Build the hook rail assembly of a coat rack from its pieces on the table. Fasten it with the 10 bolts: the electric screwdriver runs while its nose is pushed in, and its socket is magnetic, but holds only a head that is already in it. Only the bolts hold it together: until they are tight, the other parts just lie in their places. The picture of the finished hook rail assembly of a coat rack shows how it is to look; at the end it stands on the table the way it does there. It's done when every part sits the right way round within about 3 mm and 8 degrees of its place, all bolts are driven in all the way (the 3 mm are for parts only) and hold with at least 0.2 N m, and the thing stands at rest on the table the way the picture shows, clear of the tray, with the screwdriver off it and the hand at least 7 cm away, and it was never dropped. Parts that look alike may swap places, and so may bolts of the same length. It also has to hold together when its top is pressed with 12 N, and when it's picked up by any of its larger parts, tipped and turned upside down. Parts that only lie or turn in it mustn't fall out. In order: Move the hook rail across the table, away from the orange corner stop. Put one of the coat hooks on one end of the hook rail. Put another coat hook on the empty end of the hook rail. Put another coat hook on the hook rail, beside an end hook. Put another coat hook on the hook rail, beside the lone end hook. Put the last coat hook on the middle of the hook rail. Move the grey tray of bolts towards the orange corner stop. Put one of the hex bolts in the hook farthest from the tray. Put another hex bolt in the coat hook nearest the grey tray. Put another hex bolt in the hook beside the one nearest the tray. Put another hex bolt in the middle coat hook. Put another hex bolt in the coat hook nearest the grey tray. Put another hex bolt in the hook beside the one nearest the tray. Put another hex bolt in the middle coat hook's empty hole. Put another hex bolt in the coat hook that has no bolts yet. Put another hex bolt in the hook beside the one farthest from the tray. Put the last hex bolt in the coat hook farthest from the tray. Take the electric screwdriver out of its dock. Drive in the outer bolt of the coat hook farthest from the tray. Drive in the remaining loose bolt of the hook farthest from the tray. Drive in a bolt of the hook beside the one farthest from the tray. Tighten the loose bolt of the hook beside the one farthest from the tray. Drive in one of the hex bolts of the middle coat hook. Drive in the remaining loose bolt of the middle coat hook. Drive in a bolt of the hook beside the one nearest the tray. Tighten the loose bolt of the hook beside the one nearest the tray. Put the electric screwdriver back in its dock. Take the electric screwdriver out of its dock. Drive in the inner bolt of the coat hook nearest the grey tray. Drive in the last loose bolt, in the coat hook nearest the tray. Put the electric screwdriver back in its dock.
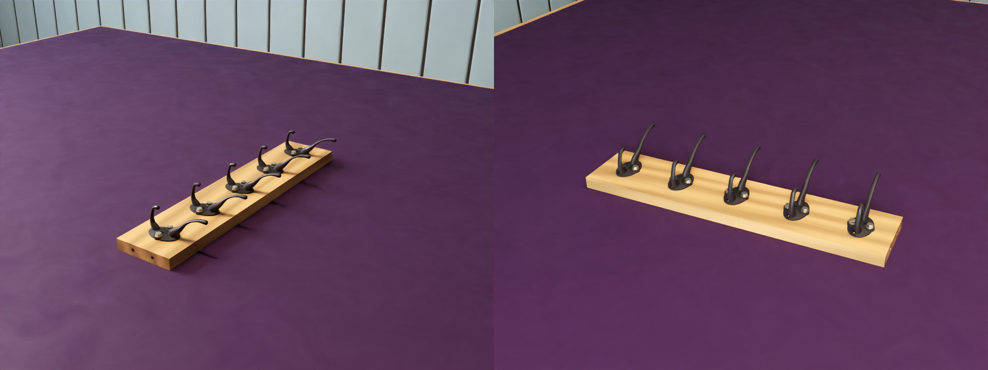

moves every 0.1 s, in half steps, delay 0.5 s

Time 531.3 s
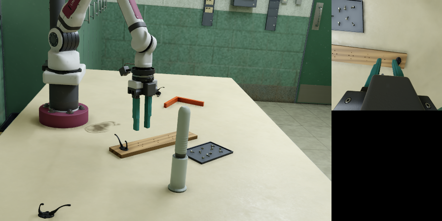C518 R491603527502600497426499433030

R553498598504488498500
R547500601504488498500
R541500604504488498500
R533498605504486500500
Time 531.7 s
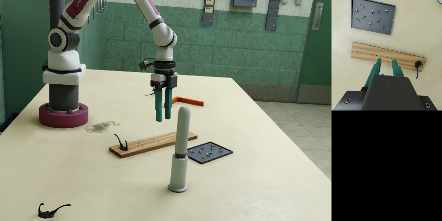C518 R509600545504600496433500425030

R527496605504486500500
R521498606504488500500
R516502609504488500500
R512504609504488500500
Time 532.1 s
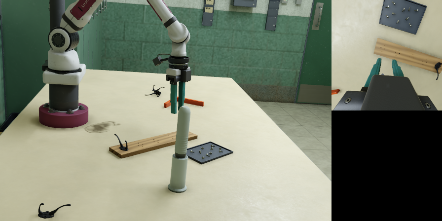C518 R520599566505600497440501420030

R506504610504488500500
R500506611504488501500
R492506612504488501500
R484504611504488501500
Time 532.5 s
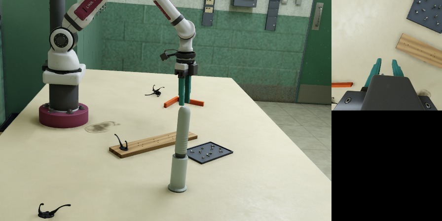C518 R526598585505600498447501415030

R477502610504490501500
R473506606502490502500
R469508603502488502500
R465508603502488502500
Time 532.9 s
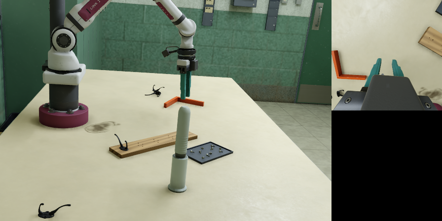C518 R527599611505600500455502411030

R462508601502490502500
R456510598502490502500
R447512595502488502500
R445512592502488504500
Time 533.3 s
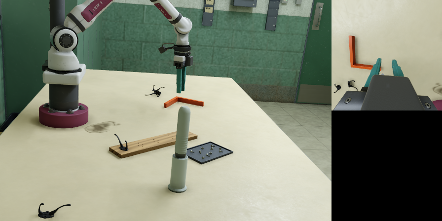C518 R524600631504600501461502408030

R444514584500490504500
R447518573500492502500
R453524560500494502500
R465528545500496504500
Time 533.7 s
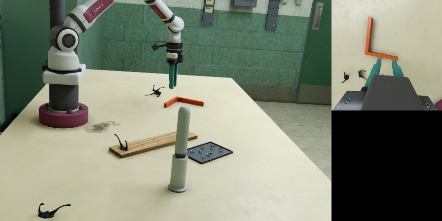C518 R515601654503600501469501405030

R475530529499496504500
R488528516
R495522507
R500512502
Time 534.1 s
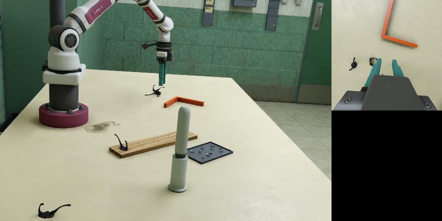C518 R504604672501600500476500403030

hold
R500502500
hold
hold
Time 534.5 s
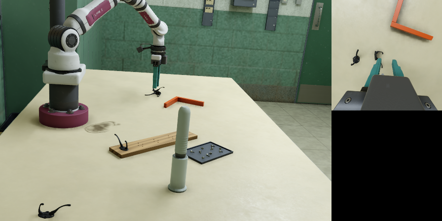C518 R498610679499600498479498402030

hold
hold
hold
hold
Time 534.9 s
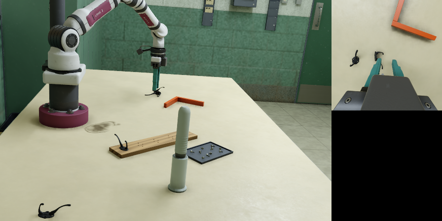C518 R498612679499600499479499402030

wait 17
R500508502
R498520502
R498524500
R500520500
R500512502
R500508504
R501504506
R503500510
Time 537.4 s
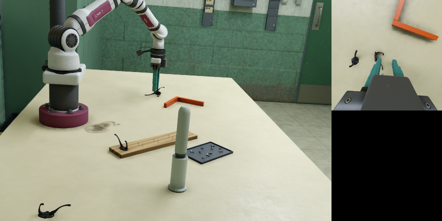C518 R498614679499600499479499402030

R503498512
R504500514
R504500514
R504498514
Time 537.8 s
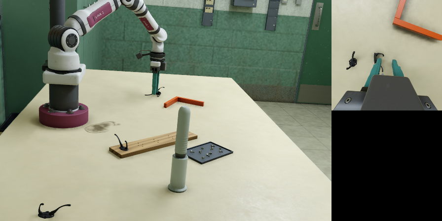C518 R498617680499600499479499402030

R502498514
R502500514
R504500514
R504502514
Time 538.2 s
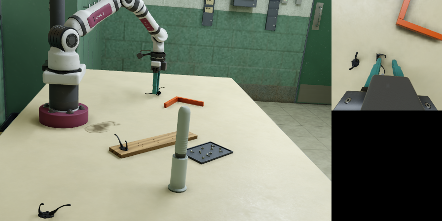C518 R499617682499600499479499402030

R504500514
R504500514
R504500514
R504500514
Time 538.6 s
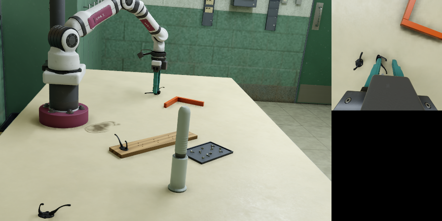C518 R499616685499600499479499402030

R502500514
R502500514
R503500512
R501502510
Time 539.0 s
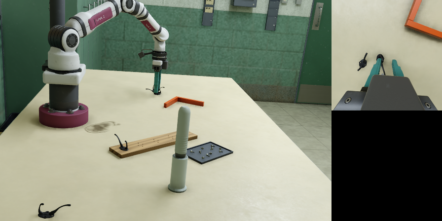C518 R500617688499600499479499402030

R501502506
hold
hold
hold
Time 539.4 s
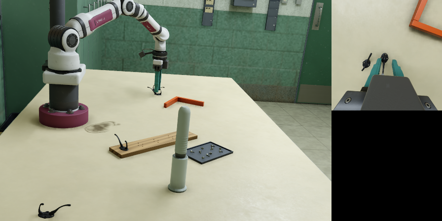C518 R500617691499600499479499402030

hold
hold
hold
hold
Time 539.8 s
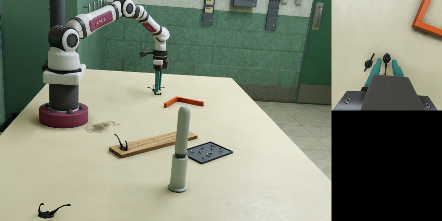C518 R501617692499600499479499402030

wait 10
R508504497500502500500
R516508496500504500500
R516508496
R510506497500502500500
hold
hold
R500500500500500500470
hold
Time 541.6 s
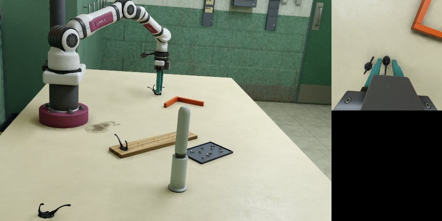C518 R503618691499600499477499403030

hold
hold
hold
hold
hold
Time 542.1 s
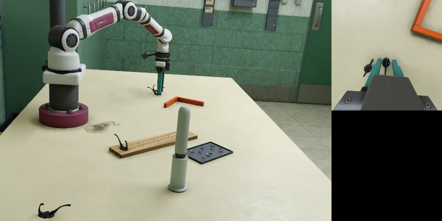C518 R504618691499600499477499403030

hold
hold
hold
hold
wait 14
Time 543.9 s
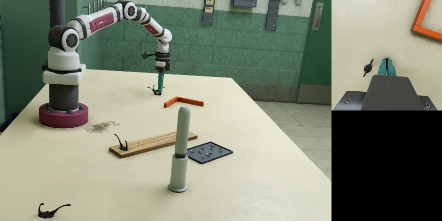C518 R504618691499600499477499403004

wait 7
R500498500
R502484500
R506468497502502500500
R518462484502504498500
R532464464502506498500
R548470446500508498500
R560474432500510498500
R563480422500512498500
R560484416500512498500
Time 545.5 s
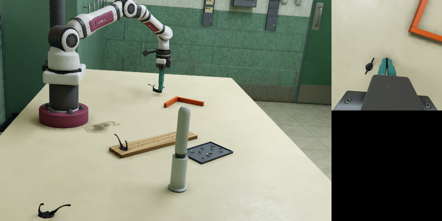C518 R505614690500600500476500403004

R557486410500512498500
R555488404498512498500
R548490401498512498500
R544490400498512498500
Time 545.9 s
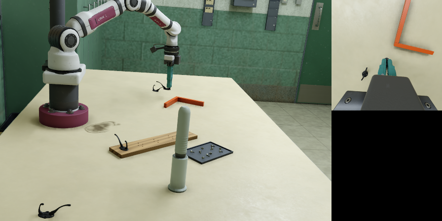C518 R515608678501600502470502405004

R540490398498514498500
R535490397498514498500
R527492398498514500500
R524494398498514500500
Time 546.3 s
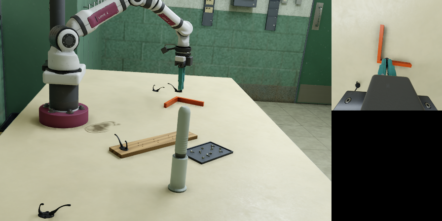C518 R527605659502600502462502408004

R519496395498514498500
R515494393498512498500
R509498394496512500500
R503500395496514500500
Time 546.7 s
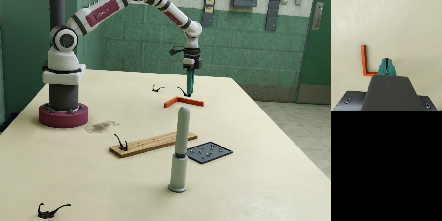C518 R535603637504600502453503412004

R497504394496514500500
R492504392498514500500
R487506395498514502500
R481506396496516502500
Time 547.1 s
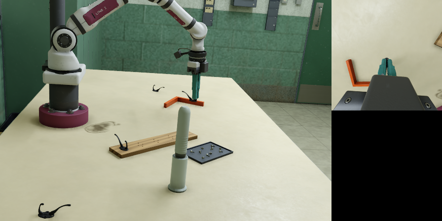C518 R538602618504600501446504416004

R475510396496516502500
R471512401498514502500
R469516411499512504500
R470520423499510504500
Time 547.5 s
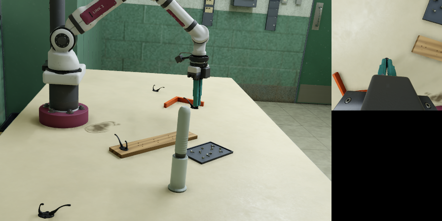C518 R537602593504600500437503423004

R477528442499508504500
R485536462499506506500
R494534481
R499528492
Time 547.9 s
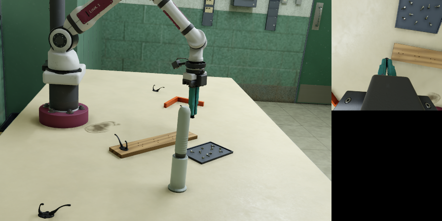C518 R532604572503600500429502430004

R502518498
R502510500
hold
hold
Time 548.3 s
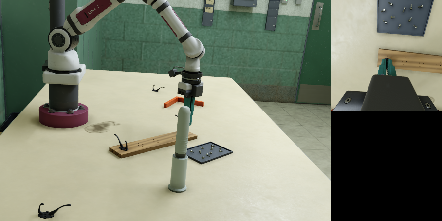C518 R528610561499600499425499433004

hold
hold
hold
hold
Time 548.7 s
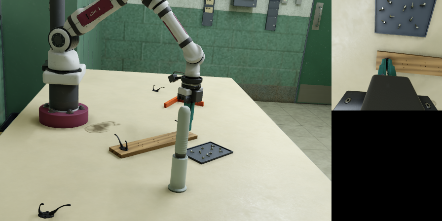C518 R528614560499600499425498434004

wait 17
R500502500
R500504502
R500504502
R500504500
hold
R502502500
R502504500
R502504498
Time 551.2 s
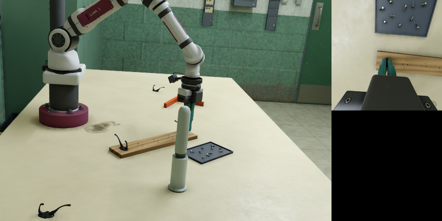C518 R528615560499600499425499434004

hold
hold
R502504498
hold
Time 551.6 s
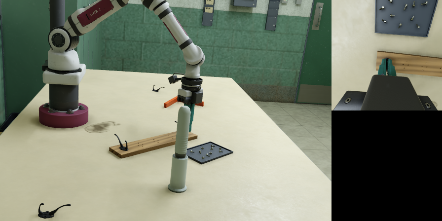C518 R528615560499600499425498434004

R502506500
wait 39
R500506500500500500515
R500506500500500500512
hold
hold
hold
R500488500
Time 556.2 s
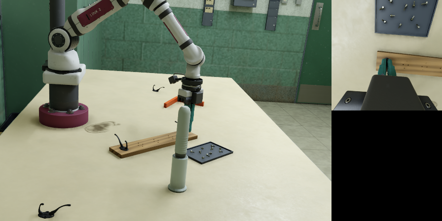C518 R528615560498600499425498434004

R502472500500500500504
R499460492500504498500
R492458483500508498500
R483462464500516498500
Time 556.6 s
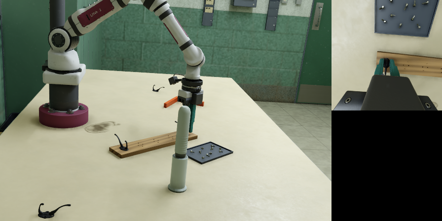C518 R528616560498600499425498434016

R477466442500526500500
R475472429502534500500
R475478427502538502500
R475484429502538502500
